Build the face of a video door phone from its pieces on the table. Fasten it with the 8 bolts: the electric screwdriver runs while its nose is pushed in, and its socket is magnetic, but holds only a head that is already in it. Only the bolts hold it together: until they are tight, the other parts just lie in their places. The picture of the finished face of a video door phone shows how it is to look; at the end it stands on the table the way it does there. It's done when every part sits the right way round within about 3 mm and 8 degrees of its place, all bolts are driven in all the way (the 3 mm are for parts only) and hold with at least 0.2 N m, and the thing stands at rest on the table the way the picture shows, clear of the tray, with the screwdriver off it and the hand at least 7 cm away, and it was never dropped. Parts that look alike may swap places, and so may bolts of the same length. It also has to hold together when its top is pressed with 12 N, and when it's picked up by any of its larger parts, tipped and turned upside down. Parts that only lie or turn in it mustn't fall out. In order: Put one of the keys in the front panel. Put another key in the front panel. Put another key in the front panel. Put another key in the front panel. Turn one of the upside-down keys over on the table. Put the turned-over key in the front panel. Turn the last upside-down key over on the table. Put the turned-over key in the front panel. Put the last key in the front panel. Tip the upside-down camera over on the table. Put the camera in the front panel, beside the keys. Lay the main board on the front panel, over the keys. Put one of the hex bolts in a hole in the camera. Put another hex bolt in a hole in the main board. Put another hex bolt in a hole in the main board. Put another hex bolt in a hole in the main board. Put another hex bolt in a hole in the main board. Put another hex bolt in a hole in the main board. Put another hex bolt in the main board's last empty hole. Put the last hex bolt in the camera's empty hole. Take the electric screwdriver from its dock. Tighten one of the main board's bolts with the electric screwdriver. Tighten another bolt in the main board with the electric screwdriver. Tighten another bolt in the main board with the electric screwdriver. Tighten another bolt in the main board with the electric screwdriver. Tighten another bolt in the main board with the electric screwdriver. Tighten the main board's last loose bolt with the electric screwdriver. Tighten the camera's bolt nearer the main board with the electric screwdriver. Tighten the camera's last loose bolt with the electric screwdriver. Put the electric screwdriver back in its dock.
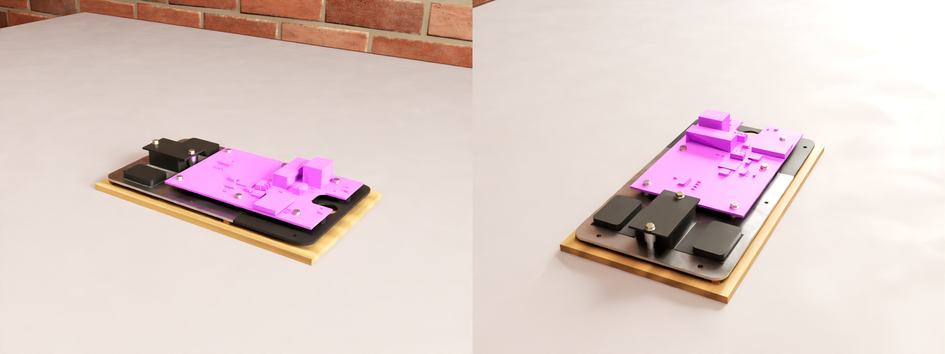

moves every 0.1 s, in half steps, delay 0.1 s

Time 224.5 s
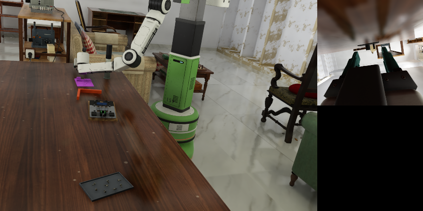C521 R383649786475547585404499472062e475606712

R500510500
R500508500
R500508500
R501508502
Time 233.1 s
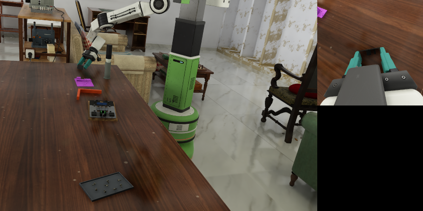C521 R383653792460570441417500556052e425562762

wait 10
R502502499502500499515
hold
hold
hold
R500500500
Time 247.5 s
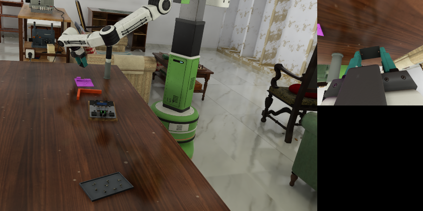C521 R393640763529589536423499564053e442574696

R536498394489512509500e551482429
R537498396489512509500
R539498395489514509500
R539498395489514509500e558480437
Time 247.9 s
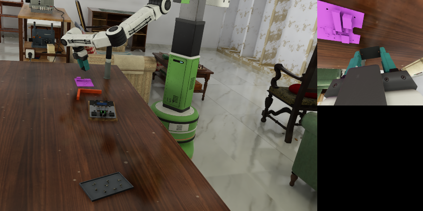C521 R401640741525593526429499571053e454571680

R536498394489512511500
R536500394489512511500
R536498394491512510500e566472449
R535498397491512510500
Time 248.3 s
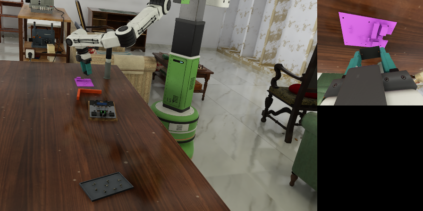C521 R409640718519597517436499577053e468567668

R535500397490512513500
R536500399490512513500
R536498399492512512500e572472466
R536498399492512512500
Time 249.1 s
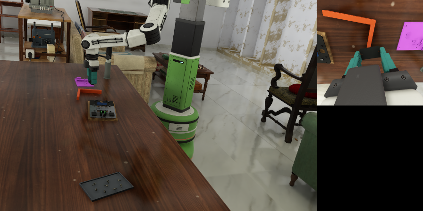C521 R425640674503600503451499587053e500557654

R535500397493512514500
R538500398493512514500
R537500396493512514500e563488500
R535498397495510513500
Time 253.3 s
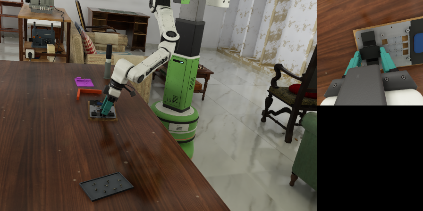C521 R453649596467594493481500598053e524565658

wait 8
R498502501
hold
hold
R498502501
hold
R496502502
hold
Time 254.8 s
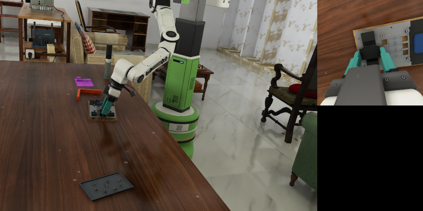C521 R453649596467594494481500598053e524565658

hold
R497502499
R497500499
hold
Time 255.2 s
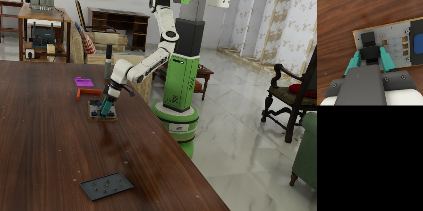C521 R453649596467594494481500598053e524565658

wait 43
R500500500
hold
R500500500500500500500
R500500500500500500514
R500500500500500500509
hold
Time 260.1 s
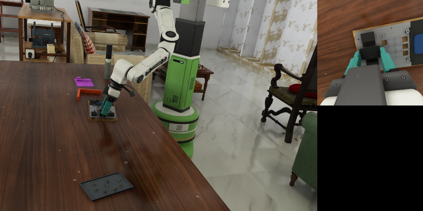C521 R453649596467594494481500598053e523565658

hold
hold
hold
R500496500
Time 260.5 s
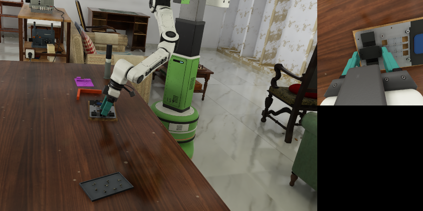C521 R453649596467594494481500598062e523565658

R498490501
R497484508
R491478521499500498500
R483476537501498497494
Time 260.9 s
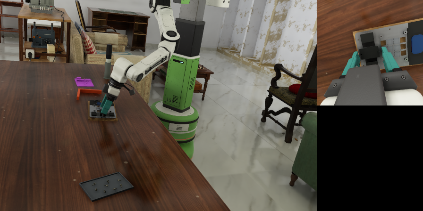C521 R452647597467594494481500598062e524564658

R474478556500498496500e519474494
R464482575502498495500
R461488590501496493505
R458496597501496493500
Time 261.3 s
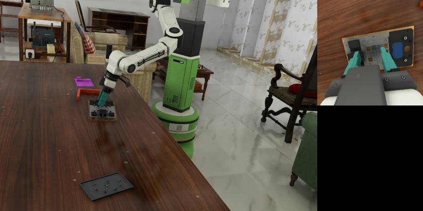C521 R446643610471595493479500598056e528559657

R456498598503498492500e487484490
R456498598503498492500
R456498598503496492500
R456500598503496492500e462494492
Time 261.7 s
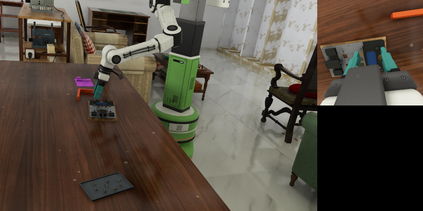C521 R436642631476597494477500597057e526557655

R458500597503496492500
R458500597503496492500
R456500598501498493500
R454498597501498493500e436504496
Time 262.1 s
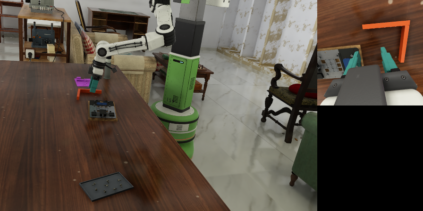C521 R427643652482598495474500596057e517556654

R454498599503496492500
R456498598503496492500
R456498598503496492500
R456498598503496492500e419512514
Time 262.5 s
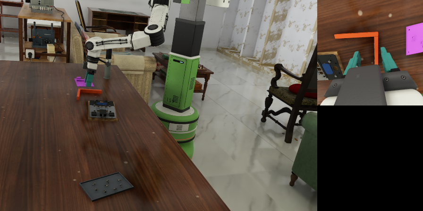C521 R417642673487599496471500596057e503559654

R454500597501498493500
R454500597501498493500
R456500598503496492500e415516531
R458502597503496492500
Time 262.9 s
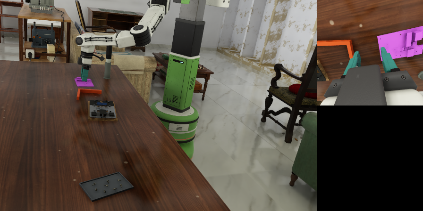C521 R407642693493600497469500595057e485562658

R456506598503496492500
R459510590
R464510580502498495500e434512545
R472508563502498495500
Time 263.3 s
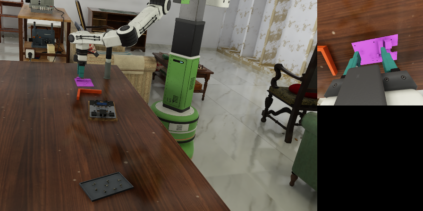C521 R399644713498600499466500594057e468566667

R480506545
R489504526
hold
hold
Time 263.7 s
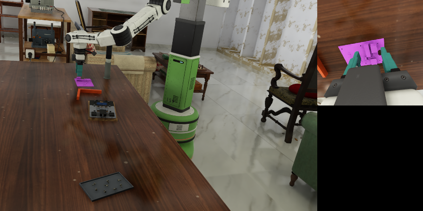C521 R395645722500600500466500594057e459568673

R500500500
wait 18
R500500500500500500493
R502504499
R502510499
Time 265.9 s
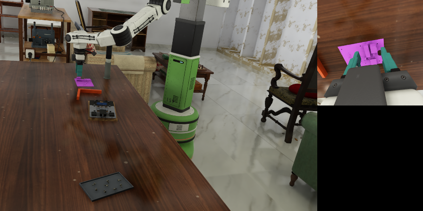C521 R395645722500600500466500594057e459568674

R500514500
R501518502
R501520502
R500522500
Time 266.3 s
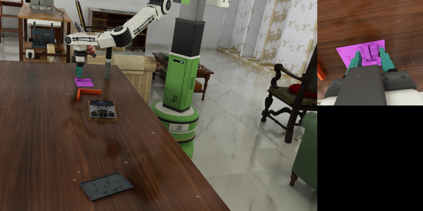C521 R395649722500600500466500594050e460569674

R500522500
R500518500
R501514502
R500510500e496500502
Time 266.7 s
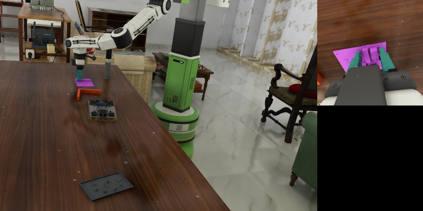C521 R395653722500600500466500594050e460571676

R500508500
R500504500
hold
R502500499
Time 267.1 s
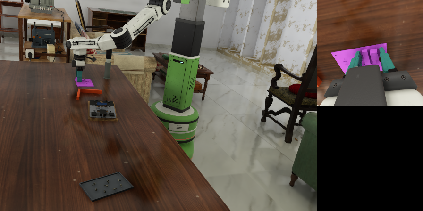C521 R395655722500600500466500594050e460572676

R502500499500500500460
R500500500500500500460
R500498500500500500460
R500498500500500500460
R500500500500500500461
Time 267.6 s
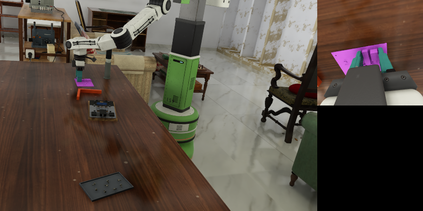C521 R395655722500600500466500594039e460572676

R500500500
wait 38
R500498500
R500494500
R500486500
R502474499
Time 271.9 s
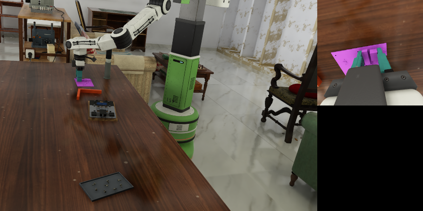C521 R395654722500600500466500594038e460572676

R506464493
R515454479
R528452463499502498500e530472462
R540456445
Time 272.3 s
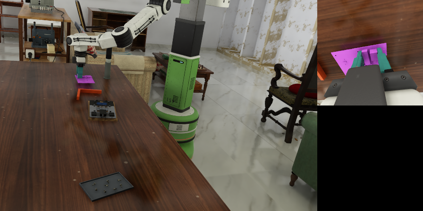C521 R397647720499600500466500594038e462569673

R550464432502504499500
R557476418502506499500e577474451
R562488414499506498500
R563496411499504498500
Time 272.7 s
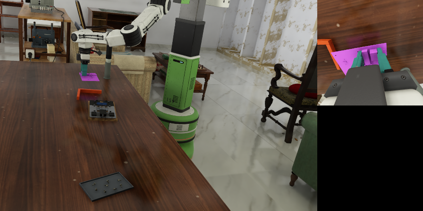C521 R407640705500600501469499595038e475563662

R563500411500504500500e586480467
R562498409500506500500
R562498409500506500500
R564498409499506498500
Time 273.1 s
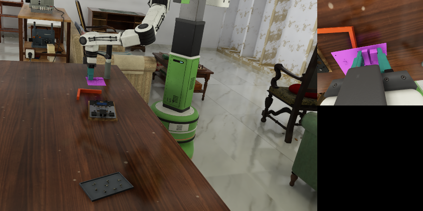C521 R420639687500600500472500596038e494559655

R562498409e576474486
R562500409500504500500
R562504409500506500500
R562512414500506500500e563486500
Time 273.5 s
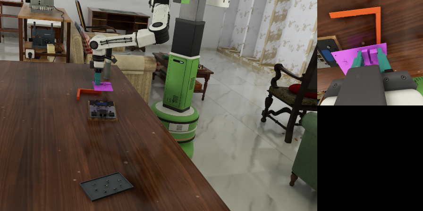C521 R434639667500600500476500597038e511554653

R558516420
R551520429500504500500
R542522444
R529518460497502499500
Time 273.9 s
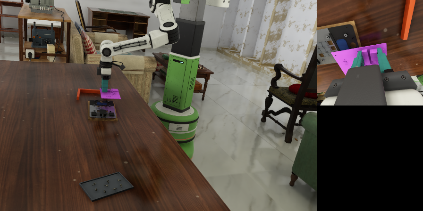C521 R446643650500600501479499598038e523553653

R518512475
hold
R501500497500500500500
hold
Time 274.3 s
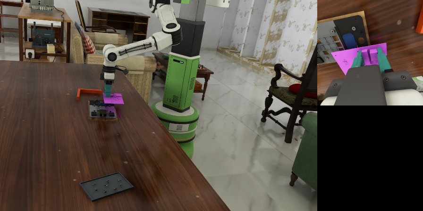C521 R451646644500600500480500598038e526554654

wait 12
R498500496
R494500492
R486500482
R477500471500502500500e472496494
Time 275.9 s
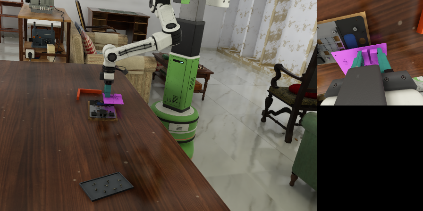C521 R450646643500600500480500598038e525554654

R471500462
R469500457
R470502458
R472502459
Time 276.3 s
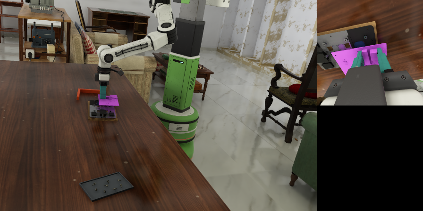C521 R444646636500600500481500598038e518554653

R478506468
R485510478
R491512489498502501500
R496512495
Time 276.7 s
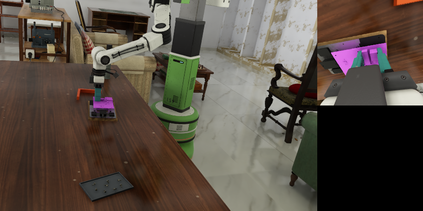C521 R440647629500600500481500598038e512556653

R499510498
R500506500
R501504502
R501504502
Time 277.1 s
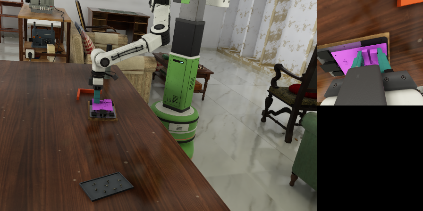C521 R439650628500600500482500598038e511557654

hold
R500500500
hold
hold
R500500500
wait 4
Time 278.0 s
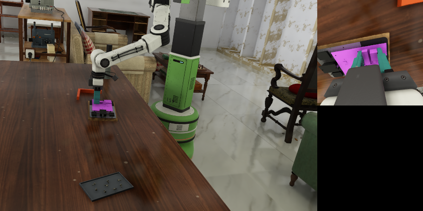C521 R439650628500600500482500598038e510558654

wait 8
R500500500500500500514
R500500500500500500510
hold
hold
hold
hold
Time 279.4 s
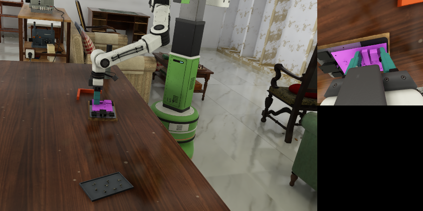C521 R439650628500600500482500598052e510558654

R500498500
R500494500
R503490501e502488495
R507484501
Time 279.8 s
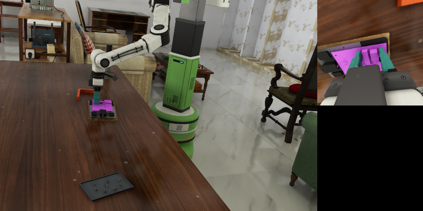C521 R439650628500600500482500598048e510558654

R510480504
R514476503
R514476503
R512480502
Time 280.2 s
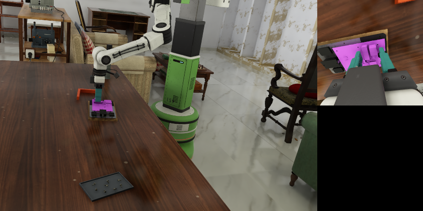C521 R441646628500600500482500598048e513554653

R507488501
R504494500
R503498501
hold
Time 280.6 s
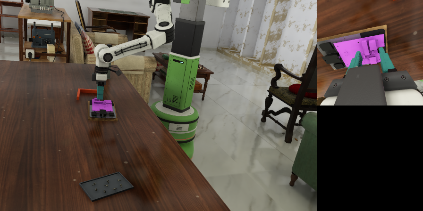C521 R443643629500600500482500598048e516553653

hold
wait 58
R500498500
R500494500
R500488500
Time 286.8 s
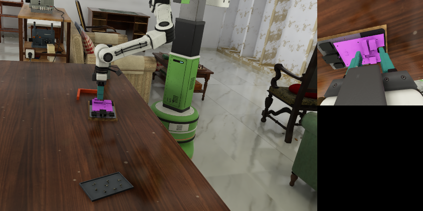C521 R443643629500600500482500598048e516553653

R500486500
R500486500
R500488500
R500490500
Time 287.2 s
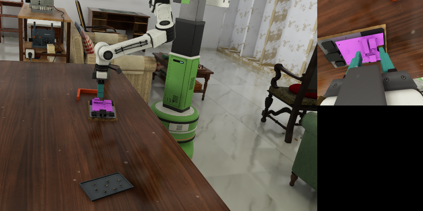C521 R443641629500600500482500598048e517552652

hold
R500496500
hold
hold
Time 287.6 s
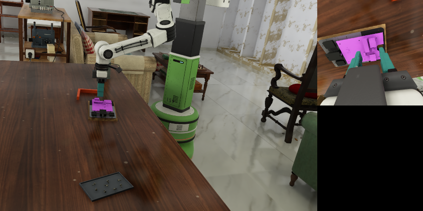C521 R443639629500600500482500598048e517551652

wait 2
B502503500
B506508500
R500500500 B509512500
B512516500
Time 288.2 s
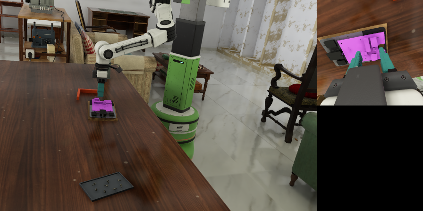C521 R444639627500600500482500598048e518551650

B515521500
B518525500
B521529500
R500500500 B523532500
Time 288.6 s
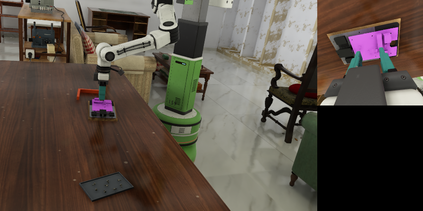C521 R447639616500600500482500598048e521551640

B526536500
B529540500
B531543499
B533545499
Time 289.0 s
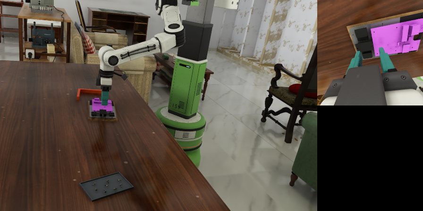C521 R453639601500600500482500598048e527551621

B535547500
B536550500
B537552500
B538553500
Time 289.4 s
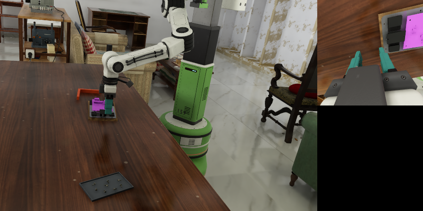C521 R462640574500600500482500598048e536551597

B539554500
B540554500
B540555500
B540555500
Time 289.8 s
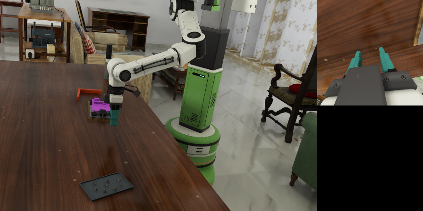C521 R471639546500600500482500598048e545551569

B539554500
B538553500
B538552499
B537550499
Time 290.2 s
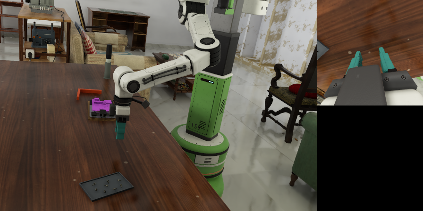C521 R481639518500600500482500598048e555551541

B535548500
B533546500
B531543500
B529540500
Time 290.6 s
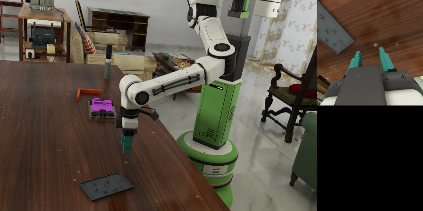C521 R489640493500600500482500598048e563551516

B527537500
B524534500
B522530500
B519526500
